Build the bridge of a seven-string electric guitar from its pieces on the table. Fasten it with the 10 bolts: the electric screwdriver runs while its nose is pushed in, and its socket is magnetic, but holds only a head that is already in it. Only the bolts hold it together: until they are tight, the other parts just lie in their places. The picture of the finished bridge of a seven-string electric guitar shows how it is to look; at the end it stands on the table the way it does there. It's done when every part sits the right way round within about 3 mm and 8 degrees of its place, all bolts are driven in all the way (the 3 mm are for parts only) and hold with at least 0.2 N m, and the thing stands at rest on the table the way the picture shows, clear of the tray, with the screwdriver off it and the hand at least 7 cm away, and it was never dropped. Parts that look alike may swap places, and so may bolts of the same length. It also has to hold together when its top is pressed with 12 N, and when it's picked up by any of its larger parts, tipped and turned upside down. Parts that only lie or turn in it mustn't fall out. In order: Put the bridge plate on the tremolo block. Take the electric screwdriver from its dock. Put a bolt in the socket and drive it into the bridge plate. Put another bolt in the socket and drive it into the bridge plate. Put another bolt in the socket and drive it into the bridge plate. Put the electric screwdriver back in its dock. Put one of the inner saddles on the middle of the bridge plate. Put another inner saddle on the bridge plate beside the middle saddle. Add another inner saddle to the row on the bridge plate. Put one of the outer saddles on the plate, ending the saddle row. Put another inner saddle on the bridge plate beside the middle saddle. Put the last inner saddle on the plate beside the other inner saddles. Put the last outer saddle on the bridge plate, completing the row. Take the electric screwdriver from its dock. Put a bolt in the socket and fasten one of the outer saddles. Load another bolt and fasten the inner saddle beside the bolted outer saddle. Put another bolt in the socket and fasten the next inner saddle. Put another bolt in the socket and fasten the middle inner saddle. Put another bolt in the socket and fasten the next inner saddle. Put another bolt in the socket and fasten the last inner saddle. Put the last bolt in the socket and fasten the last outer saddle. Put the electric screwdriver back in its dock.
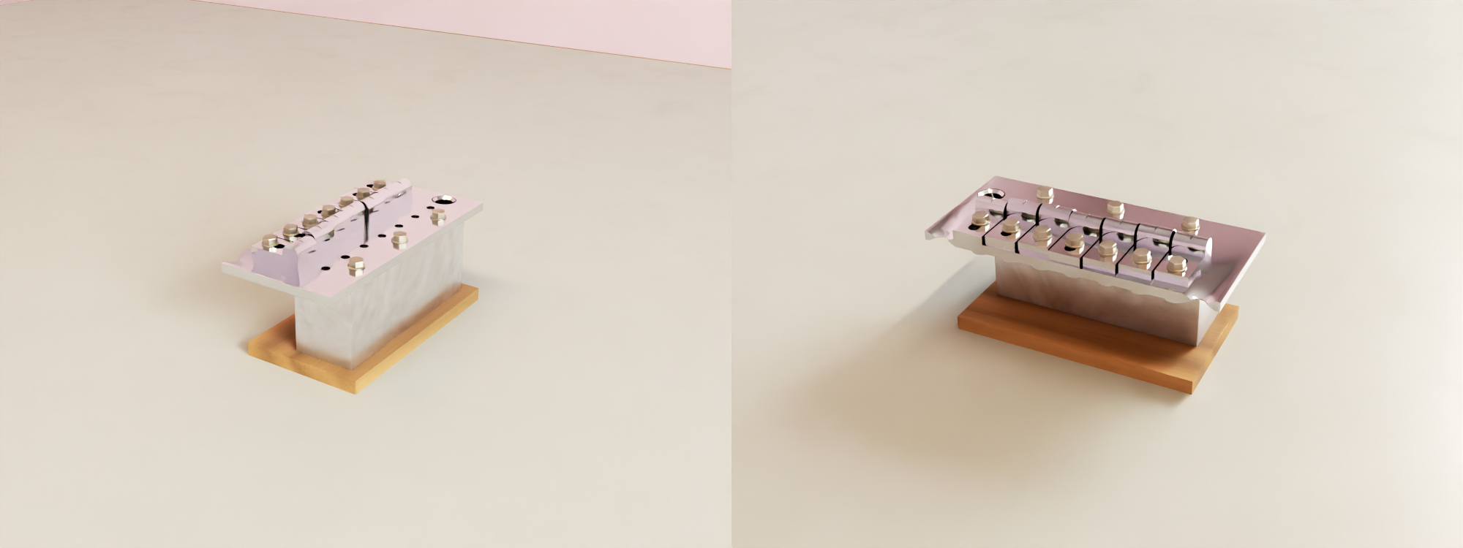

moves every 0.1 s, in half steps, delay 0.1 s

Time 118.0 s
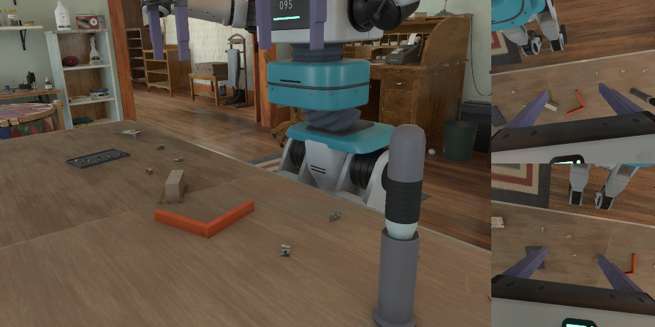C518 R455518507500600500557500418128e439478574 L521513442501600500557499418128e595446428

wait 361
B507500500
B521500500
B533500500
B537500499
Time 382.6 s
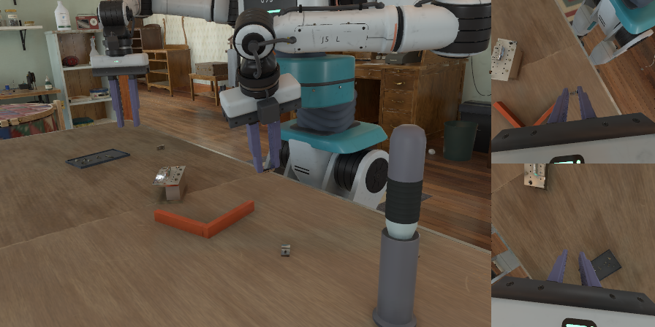C518 R426558505500600500400500501029e425478579 L507567436506589546596483522023e579506405

L447530543543508521500
L450540541539508522500
L459544532533504521500
L468542524527502515500
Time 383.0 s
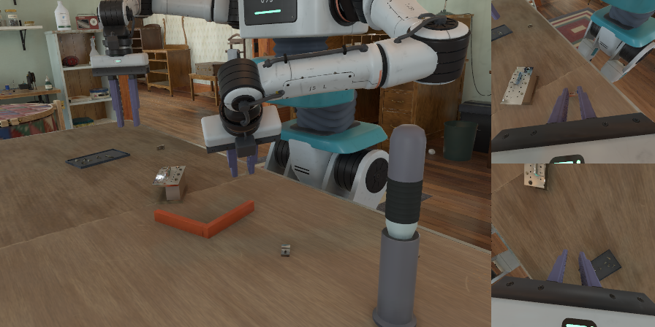C518 R426558505500600500400500501029e425478579 L495574446497566575599494510023e570519408

L478536515519502511500
L488530508511502509500
L495520503
L498510501501500502500
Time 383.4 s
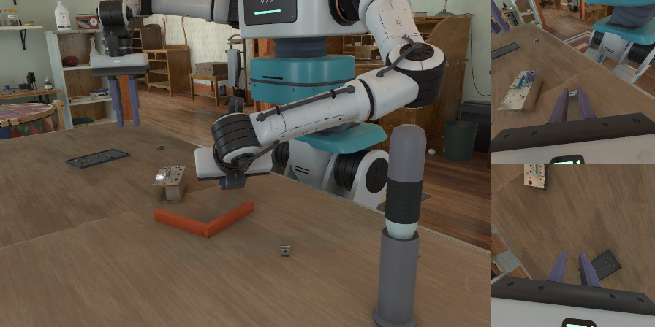C518 R426558505500600500400500501029e425478579 L491581449493556583600500509023e567524411

L502508499
L502508499500500500515
L500506500499500498512
hold
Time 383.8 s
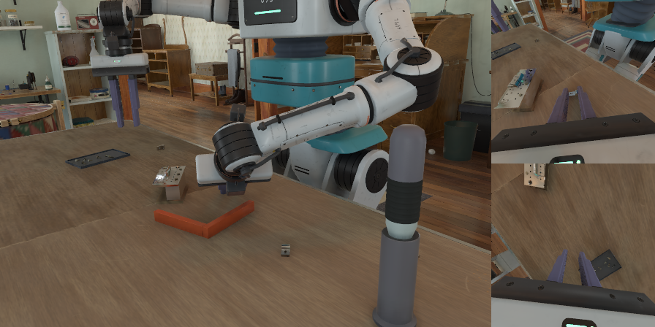C518 R426558505500600500400500501029e425478579 L490582449492555583600501509023e566525411

hold
hold
L498504501500500500500
hold
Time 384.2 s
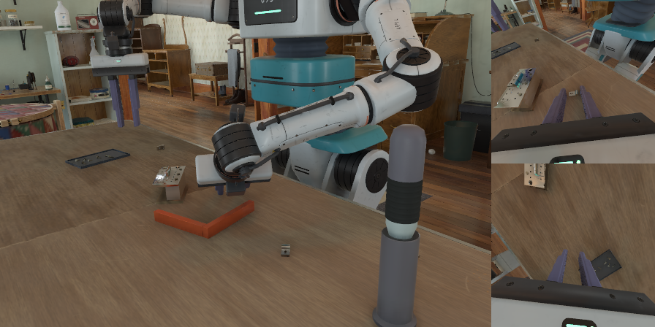C518 R426558505500600500400500501029e425478579 L490583449493555583600500509035e566525411

hold
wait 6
L501500502
L501496502
L503492501494500499500
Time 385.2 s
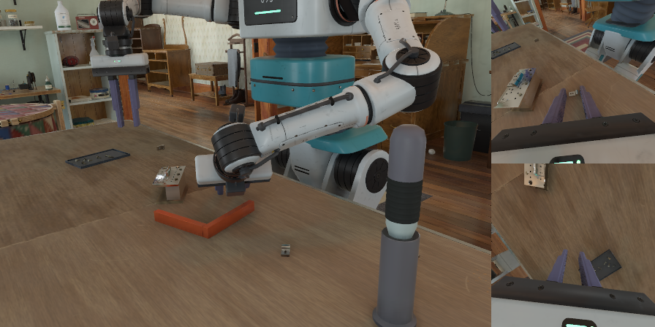C518 R426558505500600500400500501029e424479579 L491583449493555583600500508035e566525411

L502490499487500499500
L500490500480500499500
L500490500474500498500
L500492500467500498500
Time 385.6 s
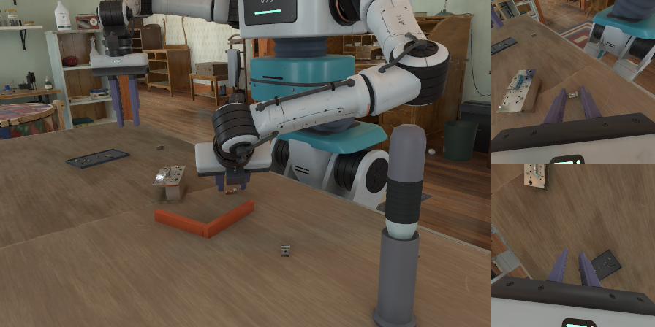C518 R426558505500600500400500501029e425478579 L491581449493564576600500508035e568523410

L501496502462500497500
L501498502458500495500e497466488
L499500503455500494500
L499500503455500494500
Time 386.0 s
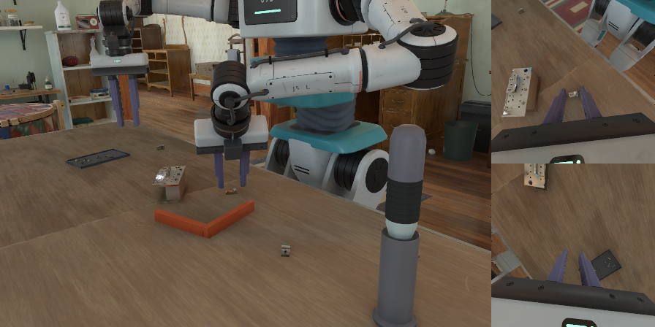C518 R426558505500600500400500501029e424478579 L491580449496584554600500508035e569516407

L501500504456500496500
L499502503457500498500
L499502503459500496500
L499502503465500495500
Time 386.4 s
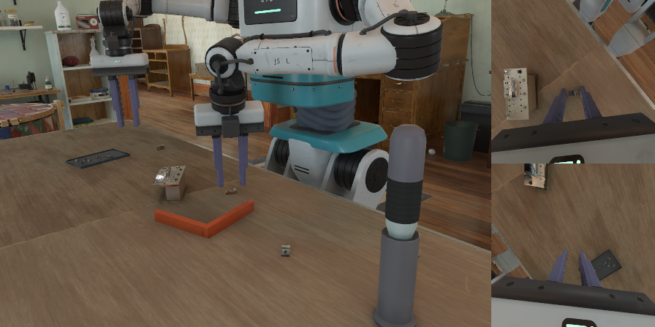C518 R426558505500600500400500501029e424478579 L491580450498598519600500509035e560512407

L500500500471500496500
L500500500479500497500
L500500500487500499500
L502500499493500500500
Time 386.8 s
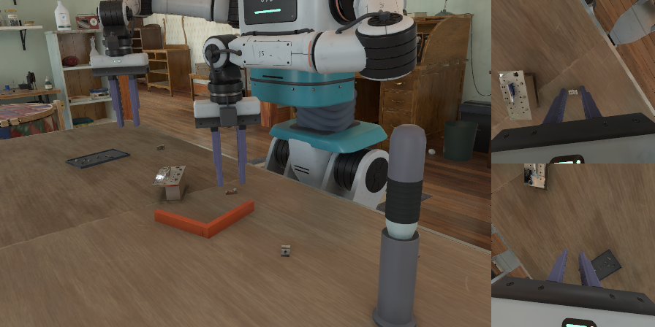C518 R426558505500600500400500501029e424478579 L491580450500600502600499509035e554512408

hold
hold
hold
hold
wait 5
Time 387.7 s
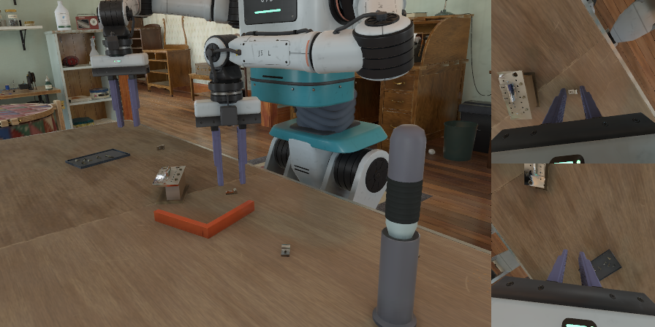C518 R426558505500600500400500501029e424478579 L491580450500600501600500509035e553512408

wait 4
L500506500
L500512500
L501518502
L499520503
L498516501
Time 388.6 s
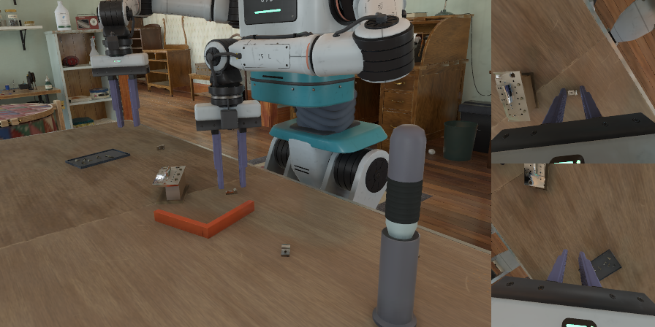C518 R426558505500600500400500501029e424478579 L491582450500600501600500509035e554513409

L498510501
L500506500
hold
hold
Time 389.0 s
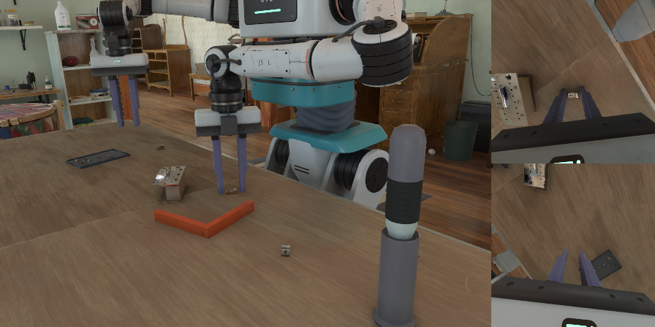C518 R426558505500600500400500501029e424478579 L491585451500600501600500509035e553515409

L500500500500500500466
hold
hold
hold
hold
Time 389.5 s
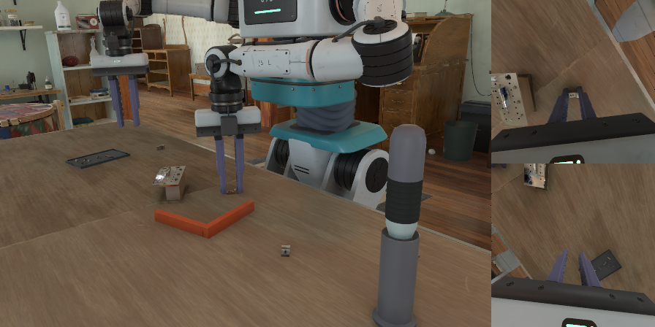C518 R426558505500600500400500501029e424478579 L491585451500600501600500509023e553515409

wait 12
L499494498
L494484499
L487472502
L477460506499502498500
L465448509499504498500e457474505
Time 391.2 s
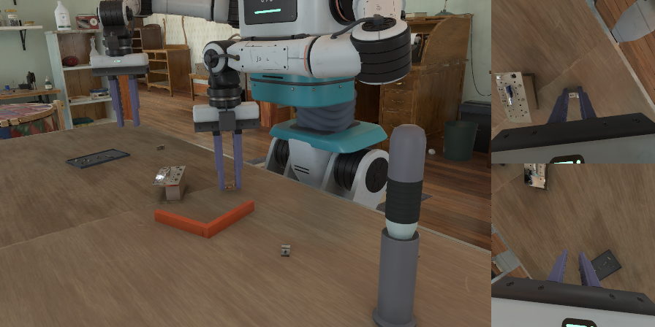C518 R426558505500600500400500501029e424478579 L489582451500600501600500509023e552513409

L452440515500504500500
L439444520500506500500
L429454524500506500500
L423470528500506500500
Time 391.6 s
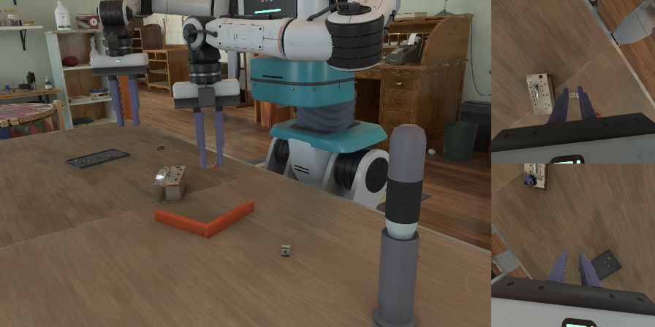C518 R426558505500600500400500501029e424478579 L477568454501600501600499505023e536507413

L421484529499506503500
L423500528499506503500
L434512523
L451520516499502503500
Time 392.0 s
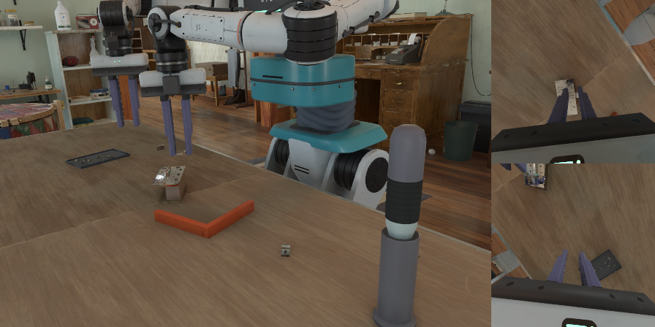C518 R426558505500600500400500501029e424478579 L462566460501600501600499501023e525506420

L468520510499502503500
L485518506
L492512503
L497506502
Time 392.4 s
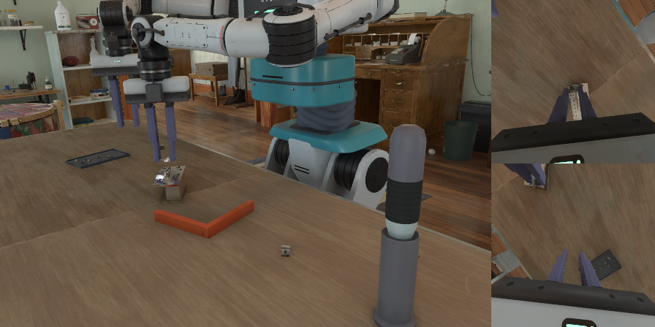C518 R426558505500600500400500501029e424478579 L455570463501600501600499500023e519507425

hold
hold
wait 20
L500502500
L500506500
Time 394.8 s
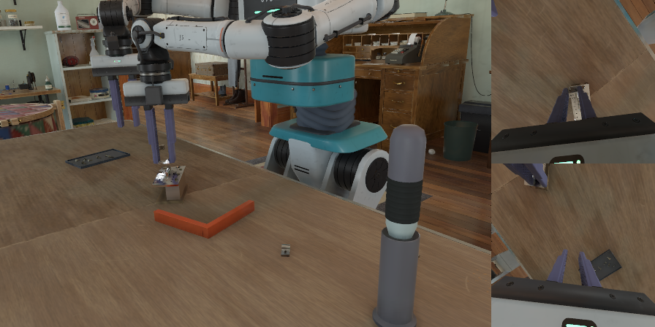C518 R426558505500600500400500501029e424478579 L454570463500600501600500500023e519508426

L500510500
L500512500
L502510499499500498500
L502508499
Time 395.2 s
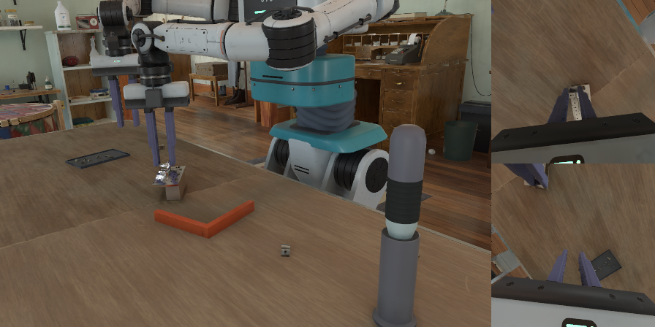C518 R426558505500600500400500501029e424478579 L454573463501600500600499500023e519509426

L500506500
L500506500
L501504497
hold
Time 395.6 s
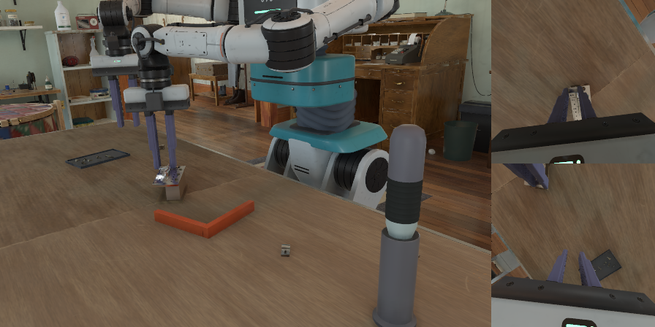C518 R426558505500600500400500501029e424478579 L454574463501600500600499500023e519509426

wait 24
L500502500
hold
L500504500e501494497
hold
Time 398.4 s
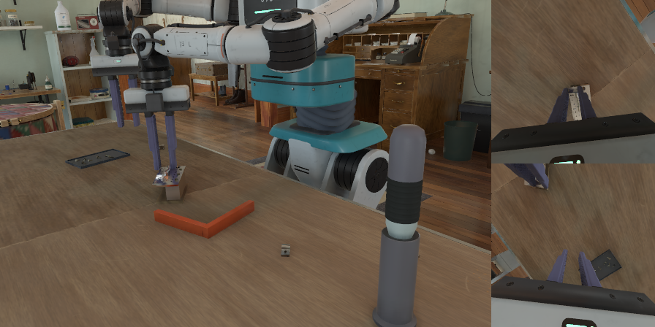C518 R426558505500600500400500501029e424478579 L455574462501600500600499500023e519509426

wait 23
L500504500500500500515
L500504500500500500506
hold
hold
hold
hold
hold
L500500500
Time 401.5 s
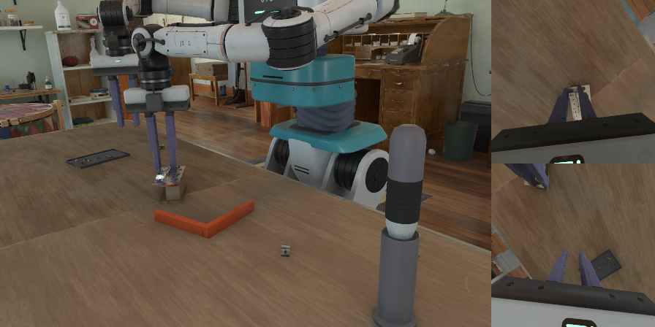C518 R426558505500600500400500501029e424478579 L454574462501600500600499500029e519508426

L502496499
L502486499
L500476500
L498474501
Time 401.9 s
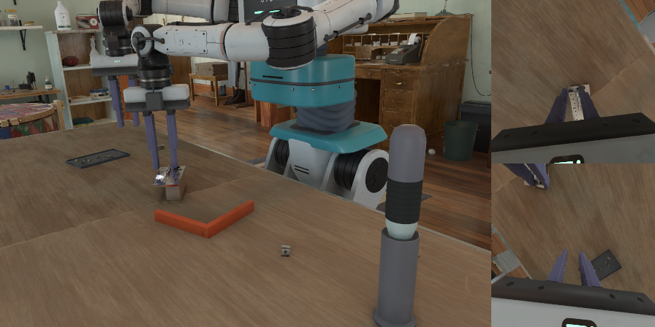C518 R426558505500600500400500501029e424478579 L455573462501600500600499500029e519508426

L498480501
L500488500
hold
hold
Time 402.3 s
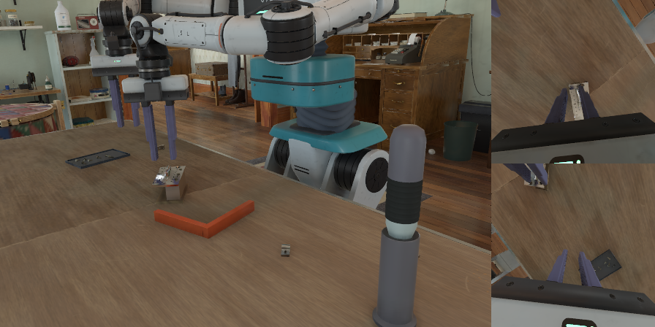C518 R426558505500600500400500501029e424478579 L454568462501600500600499500029e519506425

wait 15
R500500500500500500506
R501502509501496502500 L500496500
R505504518503488505505 L498490501
R508504533507478507500 L502484496
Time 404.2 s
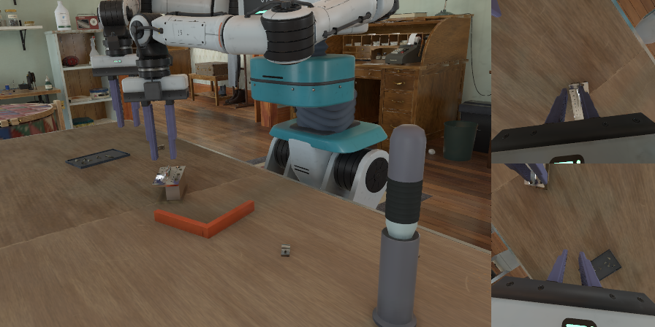C518 R426558506499600501400499498029e425478580 L454568462501600500600499500029e519506425

R514506549511470509500 L510480486
R519512567515460512500 L521476471
R523516581521450513500 L530474458
R527526586525446515500 L541478443
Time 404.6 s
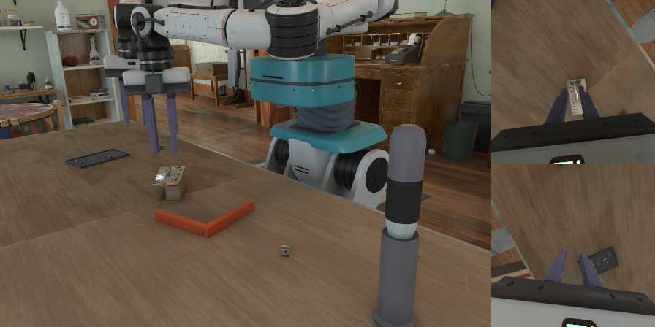C518 R430560519490599508404493472034e425477586 L458563458501600500600499500029e523504421

R528538585528444513504 L553482432
R526548574528448510500 L559488424e571490452
R521554563524454508500e497514485 L558494417
R517550546521464505500 L559498412
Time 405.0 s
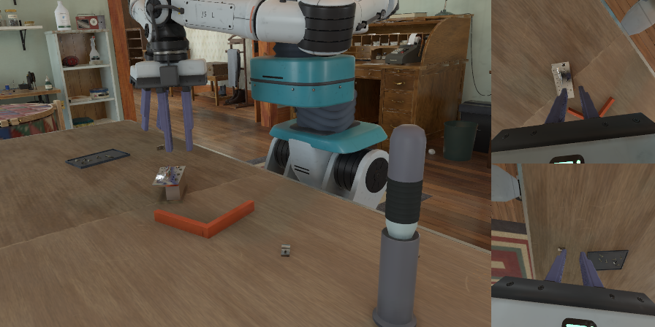C518 R435569536475595520425494435037e425480587 L469560442500600500600500500029e539501411

R511542531515474504497 L560500411
R507532517511484502500 L562502410502500499500
R503518508 L560496411
R501508504503498501507 L564494416
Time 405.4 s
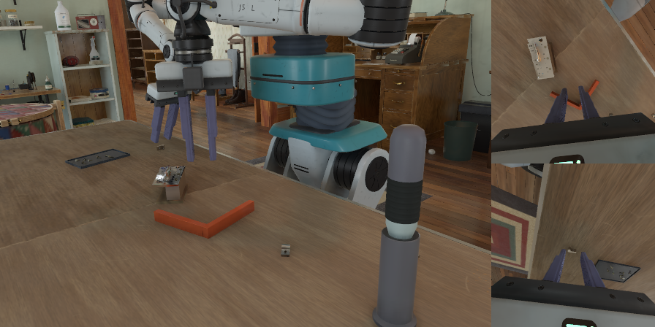C518 R437577542469592525437499422038e424483583 L481559425501600501600499500029e553500406

R501502502500500500514 L563492419
L556494429
R500500500500500500488 L544496444
L531498460
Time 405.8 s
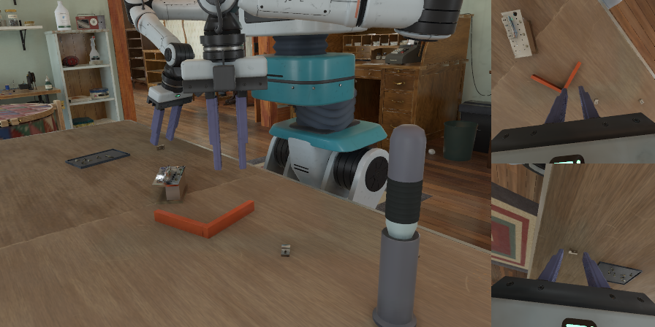C518 R437578542468591525438500422049e424483583 L494558408500600501600500500029e568499403

L519500475
L508500487
L502500496
hold
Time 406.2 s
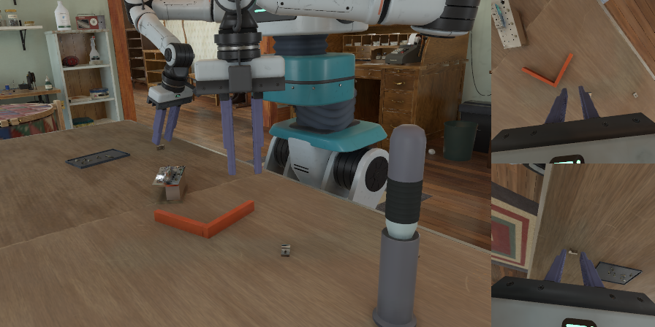C518 R437578543468591525438500422035e424483583 L499558401501600501600499499029e573498403

hold
hold
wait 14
R500504500
R501510497500502500500
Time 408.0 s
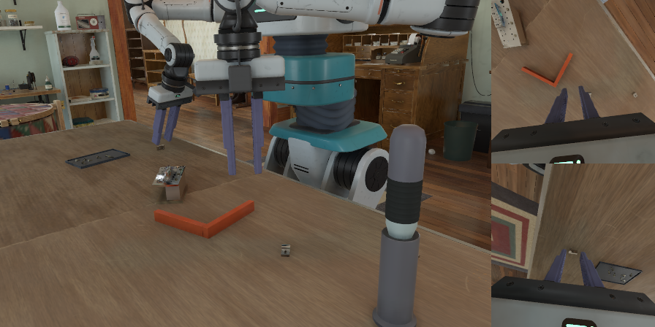C518 R437578543468591525438500422035e424483582 L499558401501600501600499500029e573498403

R500518500
R499522503
R499520503
R500514500
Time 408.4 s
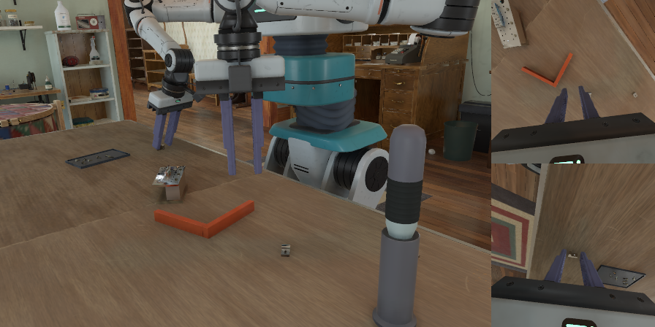C518 R437582543469591526437500422035e424485582 L499558401501600501600499500029e573498403

R500508500
hold
hold
R500500500500502500465
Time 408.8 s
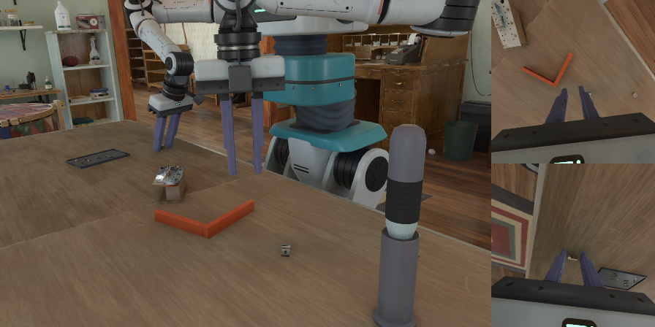C518 R437583543468591525437500422035e424487581 L499558401501600501600499500029e573498403

hold
R500500500500500500500
hold
hold
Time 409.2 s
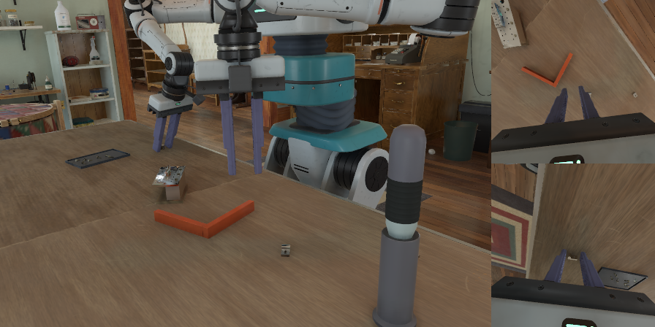C518 R437583543469591526437500423029e424487581 L499558401501600501600499500029e573498403

hold
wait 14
R500496500
R501490497497500499500
R500478490492500496500
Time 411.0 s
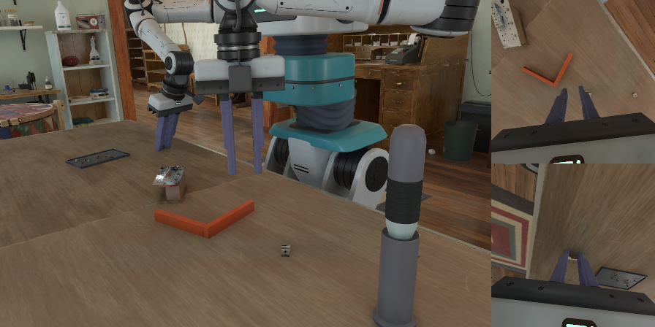C518 R437582542469592525437499423023e424486582 L499558401501600501600499500029e573498403

R501468480489502491500
R503456469481504486500
R504450459475504481500
R503452445470506477500
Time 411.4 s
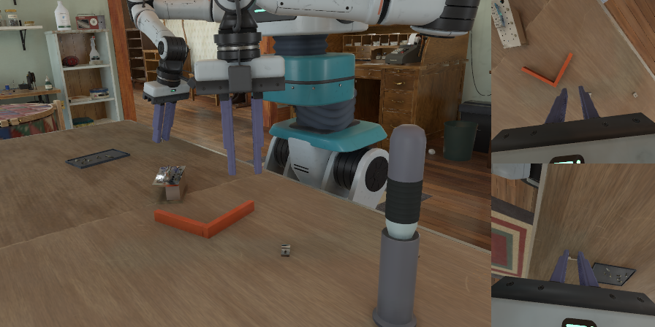C518 R438573536479597512435495424023e425481592 L499558401501600501600499500029e573498403

R505460432465508473500
R504472420464508471500
R503482416463506470500e506508523
R504490410461506468500
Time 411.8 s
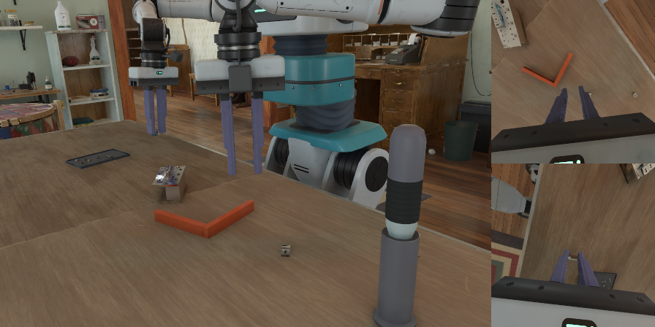C518 R439567519500599487429491430023e427482599 L499558401501600501600499500029e573498403

R505496407463508467500
R506502409464508469500
R507504411463506467500
R509510414465506466500
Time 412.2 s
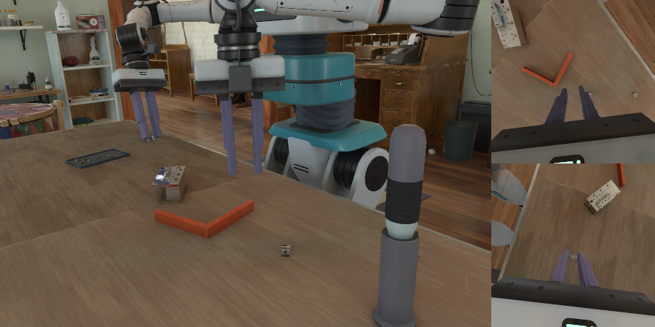C518 R440566499523589461423491436023e426488598 L499558401501600501600499500029e573498403

R507520418466506465500
R509532424468506466500
R510540433469504468500
R507546449475504474500
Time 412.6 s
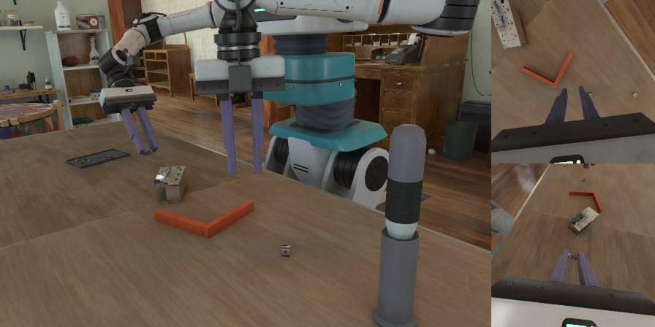C518 R441572482541569440420497441023e427503593 L499558401501600501600499500029e573498403

R504548463481504479500
R505542475487502485500
R504532485490500490500
R503520493
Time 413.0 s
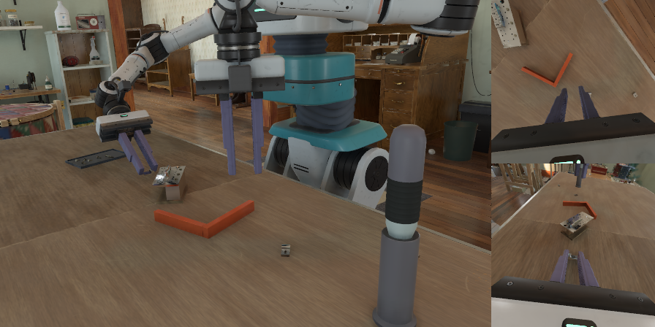C518 R442581476548556433419501442023e430516588 L499558401501600501600499500029e573498403

R501510497
R502506499
R502508499500500500515
R500506500500500500512
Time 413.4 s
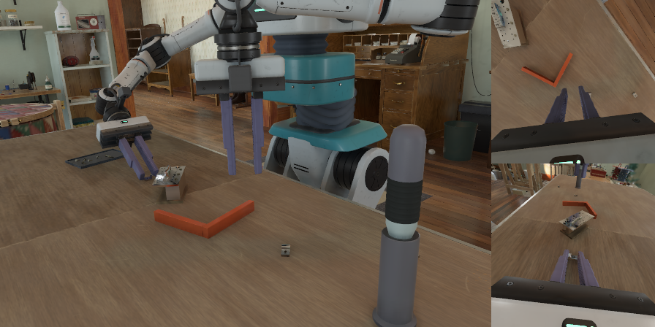C518 R442582476549555432419501442023e430517588 L499558401501600501600499500029e573498403

hold
hold
hold
hold
